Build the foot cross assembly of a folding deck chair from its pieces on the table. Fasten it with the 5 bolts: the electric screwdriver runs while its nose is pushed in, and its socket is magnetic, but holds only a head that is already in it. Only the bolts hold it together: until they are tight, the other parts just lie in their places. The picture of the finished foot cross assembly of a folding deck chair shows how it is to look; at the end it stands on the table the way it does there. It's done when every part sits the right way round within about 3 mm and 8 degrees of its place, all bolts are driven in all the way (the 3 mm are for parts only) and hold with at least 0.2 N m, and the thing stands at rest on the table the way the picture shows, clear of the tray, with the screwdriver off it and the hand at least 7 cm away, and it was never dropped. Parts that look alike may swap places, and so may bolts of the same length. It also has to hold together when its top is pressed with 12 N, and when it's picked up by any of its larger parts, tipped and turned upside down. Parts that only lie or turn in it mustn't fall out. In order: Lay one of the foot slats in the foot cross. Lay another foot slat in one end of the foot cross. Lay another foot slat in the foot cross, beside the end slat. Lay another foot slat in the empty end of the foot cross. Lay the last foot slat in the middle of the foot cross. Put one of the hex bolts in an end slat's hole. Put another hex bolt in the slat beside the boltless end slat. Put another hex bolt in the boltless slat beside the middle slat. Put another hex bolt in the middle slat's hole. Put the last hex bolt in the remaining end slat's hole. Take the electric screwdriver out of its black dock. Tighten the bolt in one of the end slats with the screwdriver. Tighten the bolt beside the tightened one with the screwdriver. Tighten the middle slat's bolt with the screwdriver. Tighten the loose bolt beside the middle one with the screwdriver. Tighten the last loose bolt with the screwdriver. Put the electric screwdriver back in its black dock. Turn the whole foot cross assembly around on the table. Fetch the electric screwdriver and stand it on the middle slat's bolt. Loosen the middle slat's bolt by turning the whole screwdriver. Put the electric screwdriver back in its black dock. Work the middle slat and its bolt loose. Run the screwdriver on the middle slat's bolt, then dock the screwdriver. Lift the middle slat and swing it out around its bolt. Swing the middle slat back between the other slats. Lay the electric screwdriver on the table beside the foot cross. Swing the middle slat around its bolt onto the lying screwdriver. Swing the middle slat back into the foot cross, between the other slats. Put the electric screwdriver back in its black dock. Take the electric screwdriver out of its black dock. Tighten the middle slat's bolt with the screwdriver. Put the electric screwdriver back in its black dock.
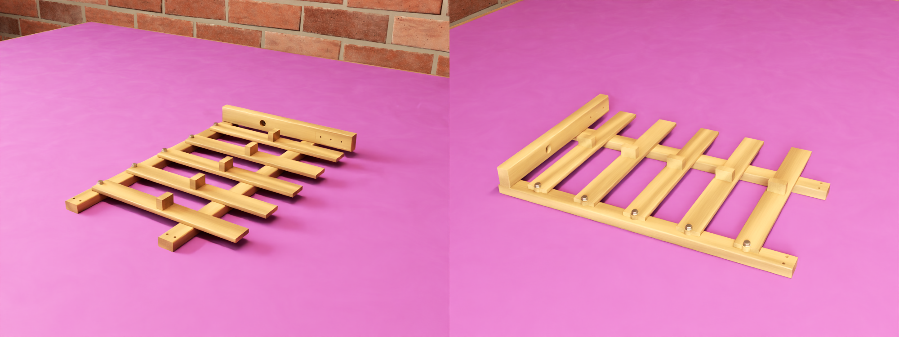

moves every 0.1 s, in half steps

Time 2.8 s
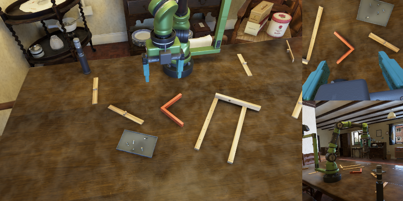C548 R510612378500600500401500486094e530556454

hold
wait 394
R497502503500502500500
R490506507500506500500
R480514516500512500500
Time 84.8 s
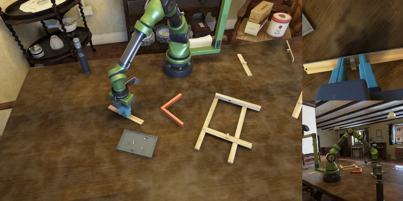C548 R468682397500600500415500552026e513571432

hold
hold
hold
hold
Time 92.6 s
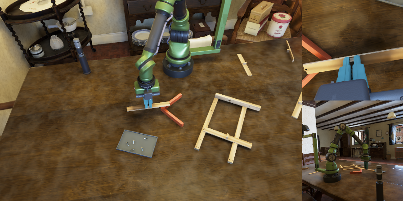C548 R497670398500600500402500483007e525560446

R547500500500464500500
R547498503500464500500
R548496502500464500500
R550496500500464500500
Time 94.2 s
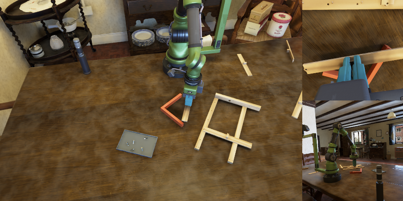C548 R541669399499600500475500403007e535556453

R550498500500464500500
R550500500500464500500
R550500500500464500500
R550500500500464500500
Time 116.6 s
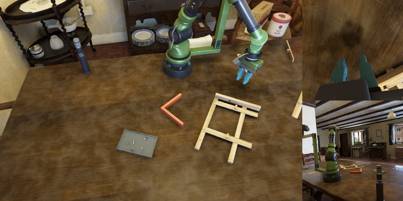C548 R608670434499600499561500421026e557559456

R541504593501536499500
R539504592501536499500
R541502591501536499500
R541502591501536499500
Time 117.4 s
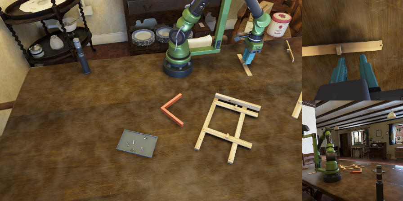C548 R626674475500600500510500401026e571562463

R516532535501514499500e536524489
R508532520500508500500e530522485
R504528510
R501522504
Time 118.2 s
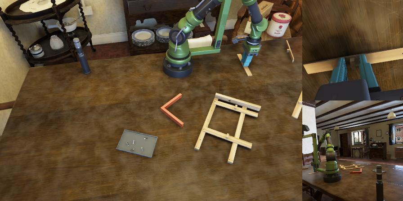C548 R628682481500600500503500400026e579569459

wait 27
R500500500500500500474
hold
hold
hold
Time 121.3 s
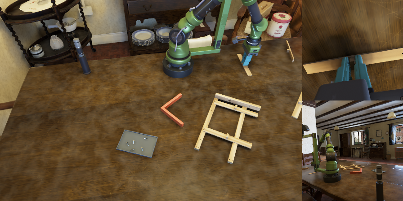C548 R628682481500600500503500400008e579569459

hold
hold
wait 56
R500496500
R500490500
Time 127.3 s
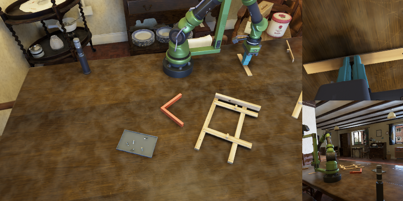C548 R628682481500600500503500400007e579568459

R497476494500504500500
R496460487500508500500
R490456474500516500500
R482460460500526500500
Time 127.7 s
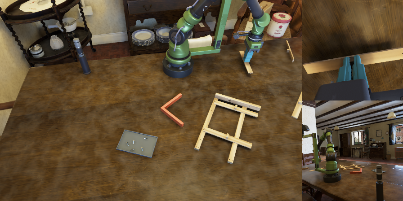C548 R626674476500600500493500400007e572564460

R478472450500532500500
R475486444500534500500
R472494441500536500500
R474496442500536500500
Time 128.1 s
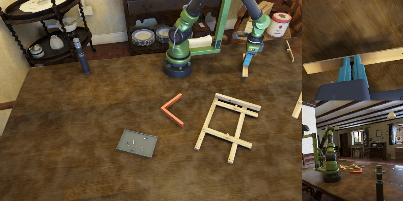C548 R621670464501600500467500406007e564560459

R474498445501536501500
R472500444499536501500
R475500444499536501500
R478498444500536500500
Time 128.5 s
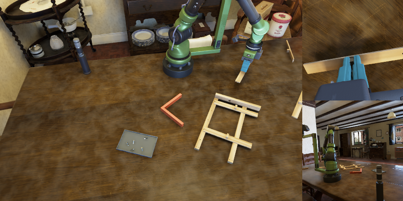C548 R615670452500600500442500419007e560559458

R478496444500536500500
R475496444500536500500
R474494442500538500500
R475494444500536500500
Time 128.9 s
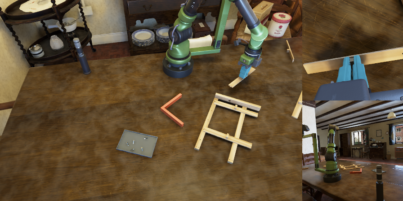C548 R609669439500600500421500438007e556558457

R475496444499536501500
R474500442499536501500
R475500441500536500500
R477496440500536500500
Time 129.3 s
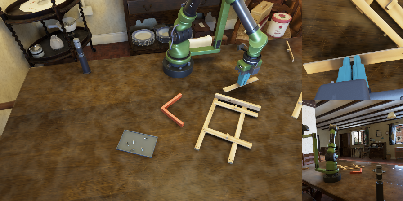C548 R604669426500600500407500462007e554558455

R477496440500536500500
R477498440500536500500
R478498441499536499500
R477498443499536499500
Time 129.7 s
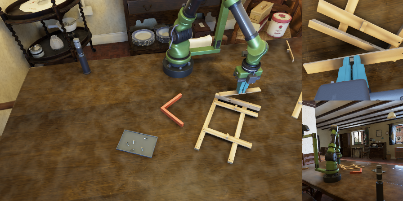C548 R599668413500600500401500490007e553559451

R475498444499536501500
R474498442499536501500
R474500442500536500500
R472502441500536500500
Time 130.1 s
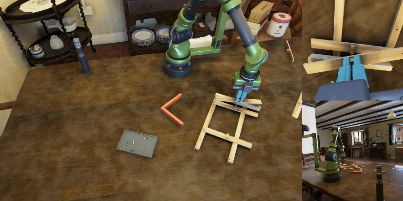C548 R593668400500600500402500518007e553561446

R472510444500536500500
R476520448500534500500
R483528458499528499500
R487532468499520499500
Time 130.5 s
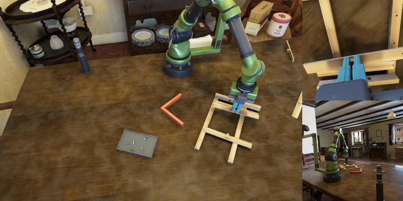C548 R588673390500600500409500540007e554565440

R492528480500512500500
R497522491500506500500e501512480
R500516497
R499510499
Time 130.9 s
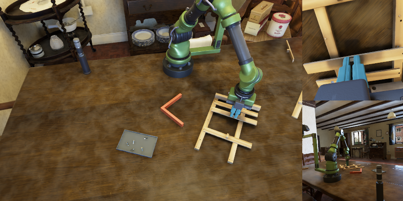C548 R587677388500600500410500544007e555568436

R500506500
hold
hold
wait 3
R500500500500502500500
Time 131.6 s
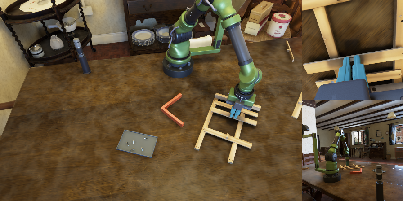C548 R587678388500600500410500544007e555568435

hold
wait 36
R500502500
R500506500
R499508499
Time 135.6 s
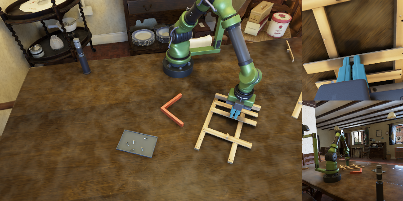C548 R587679388500600500411500545007e555568435

R499508499
R499508499
R500506500
hold
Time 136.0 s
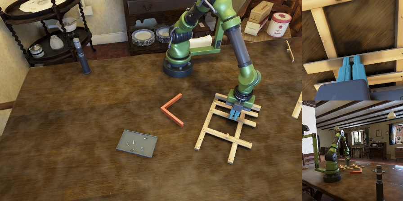C548 R587680387500600500411500545007e555569434

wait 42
R500504500500500500519
hold
hold
hold
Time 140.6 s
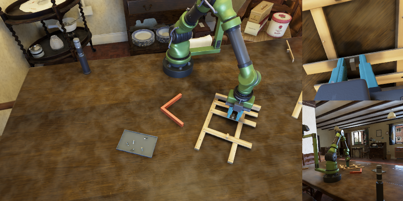C548 R587680387500600500411500545026e555569434

hold
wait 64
R500496500
R500490500500498500500
R507478502500496500500
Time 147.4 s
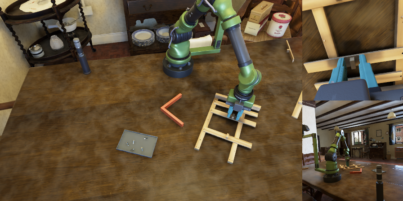C548 R587679388500600500410500544026e555569435

R517464503500492500500
R532460508500484500500
R548466513500476500500
R563478515500470500500
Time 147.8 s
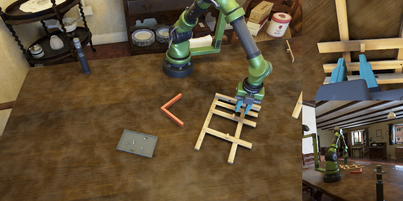C548 R596671389500600500405500531026e556567438

R570490517500466500500
R573498517500464500500
R576502517500464500500
R576504517500464500500
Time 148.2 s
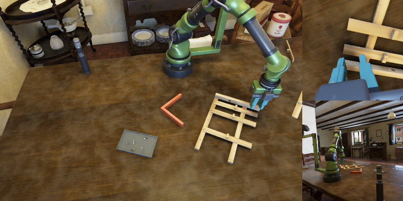C548 R612670393500600500400500504026e562570437

R576502517500464500500
R576502517500464500500
R577504518500464500500
R577504518499464499500
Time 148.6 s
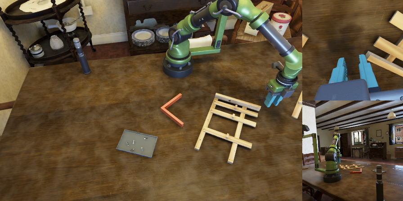C548 R630671397500600500403500476026e571576435

R574502515499464499500
R573500517500464500500
R573502517500464500500
R573502517500464500500
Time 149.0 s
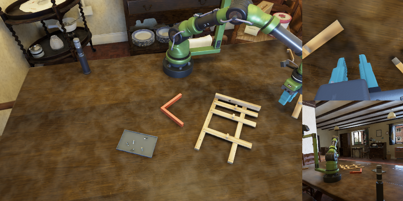C548 R646671401499600500414500450026e580584434

R574500518500464500500
R574500518499466499500
R572504518499466499500
R563512515499470499500
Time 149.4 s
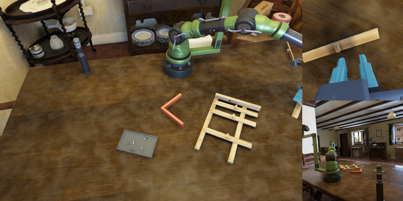C548 R662672405500600500430500429026e591596436

R553522513500476500500
R538530508500482500500
R521534505500490497500
R508532500500496497500
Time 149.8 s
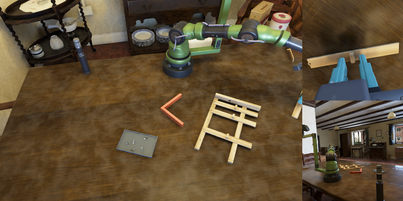C548 R669679407500600500439500421026e598608438

R504526499500498500500
R501518499
R500510500
R500506500
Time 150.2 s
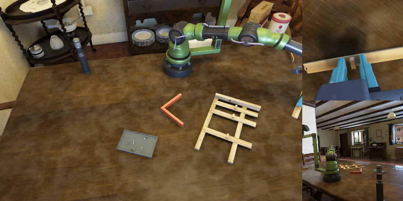C548 R669682406500600500439500421026e599611438

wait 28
R500500500500500500474
hold
hold
hold
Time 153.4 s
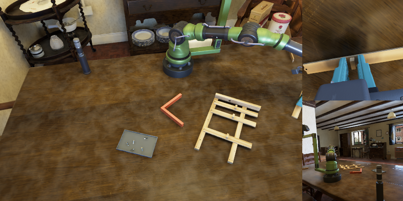C548 R669682406500600500439500421014e599611438

hold
hold
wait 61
R500496500
R499488499
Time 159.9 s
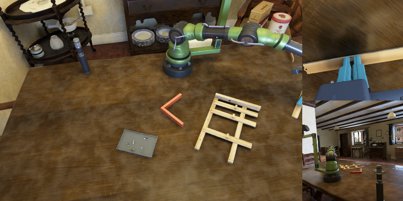C548 R669682406500600500439500421007e599611438

R490472495500496500500
R481458491500490500500
R465454480500482500500
R450460470500476500500
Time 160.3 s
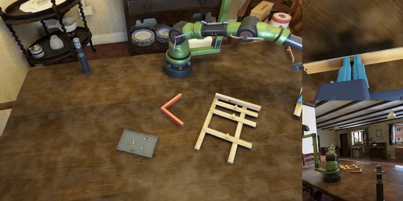C548 R665674404500600500445500416007e595603436

R439472464500470500500
R433484461501466501500
R429492459501464501500e446464468
R428498458499464501500
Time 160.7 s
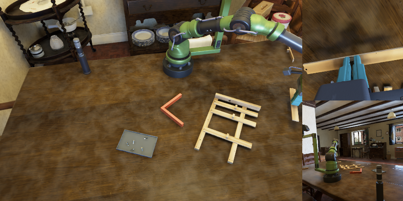C548 R650670395500600500468500405007e583592430

R428498458499464501500
R426498462501464501500
R426498462501464501500
R428496461500464500500
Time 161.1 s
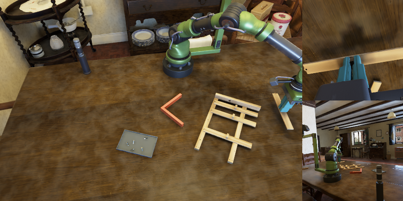C548 R634670387500600500496500400007e572586425

R428496461500464500500
R429498459500464500500
R429498459499464501500
R429496462499464501500
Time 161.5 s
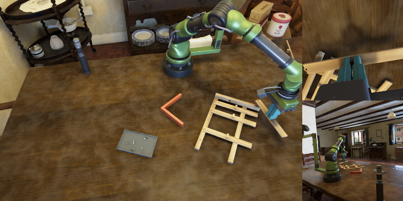C548 R620669379500600500520500402007e561582422

R429496462501464501500
R426496462501464501500
R428496461500464500500
R429496459500462500500
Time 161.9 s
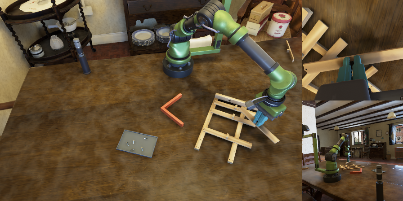C548 R602668369500600500549500413007e551581420

R428498458499462501500
R428498458499464501500e454506486
R429500459500464500500
R431502458500464500500
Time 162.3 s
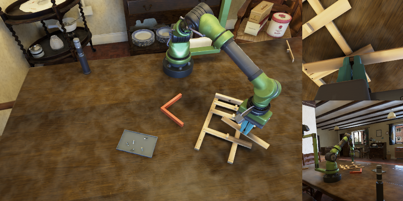C548 R586668360500600500572500431007e541582417

R432514459500466500500
R436526464500468500500
R446530471499472501500
R460532480499480501500
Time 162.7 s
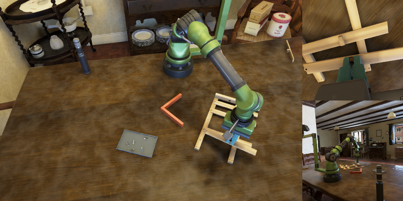C548 R572672352500600500587500450007e534586414

R473530489500488500500
R487524495500494500500
R496514498
R500508500
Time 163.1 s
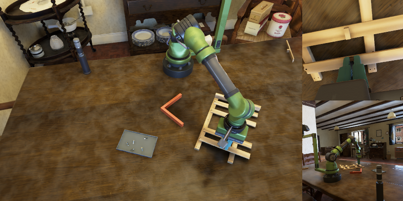C548 R569677350500600500589500455007e532589412

R500504500
hold
hold
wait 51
R500502500
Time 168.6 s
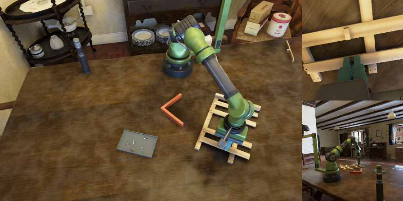C548 R569678350500600500589500455007e532589412

R501504499
R501506499
R500506497
R500508497
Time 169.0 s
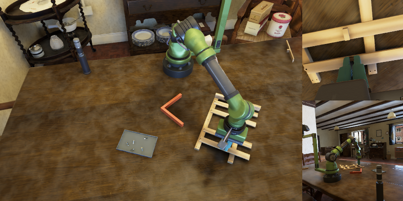C548 R569679350500600500589500455007e533590411

R500508500
R500506500
R500508500
hold
hold
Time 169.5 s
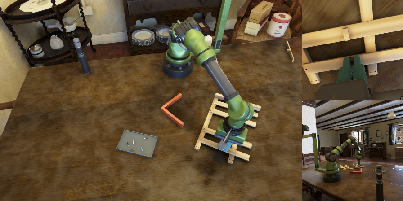C548 R569680350500600500589500455007e533590411

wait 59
R500506500500500500519
hold
hold
hold
hold
hold
hold
hold
R500502500
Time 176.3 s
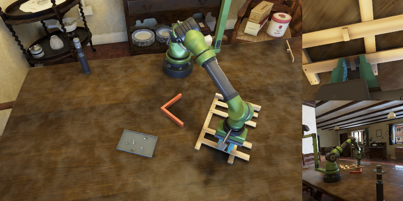C548 R569680350500600500589500455026e533590411

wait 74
R500498500
R500492500
R504476507499502501500
R511460520497506500500
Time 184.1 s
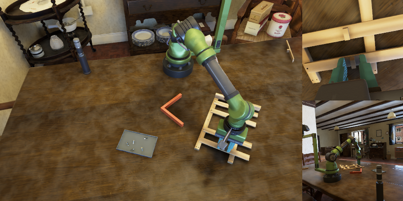C548 R569678351500600500589500455026e533589412

R521456540496510501500
R532462561493516504500
R543474575491520505500
R548488584494522505500
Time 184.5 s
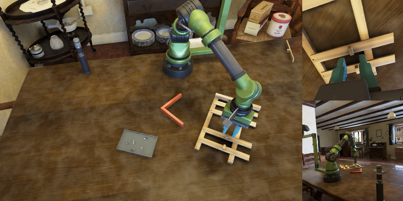C548 R574670361498600495585499447026e535577421

R551498590496524504500
R555500591497524503500
R556500593499524501500
R555502591500522500500
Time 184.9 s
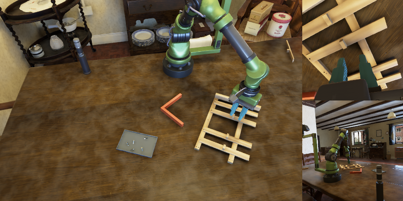C548 R588670383493599492572499431026e543569430

R556502590501522499500
R558502588503522497500
R559502587503522497500
R563500586504522496500
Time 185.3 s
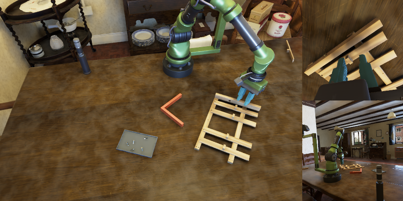C548 R600670403493600494559499420026e550566436

R568498584506522495500e527500511
R568500587506522492500
R566500589506520489500
R566498589506520489500
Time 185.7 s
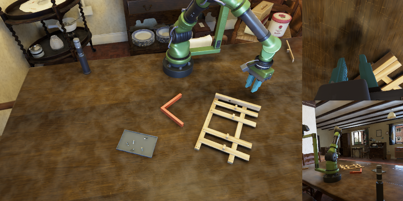C548 R615670422499600499545500411026e556566440

R568500587508520488500
R569502586506520486500
R571502585505520485500
R574500582506520483500
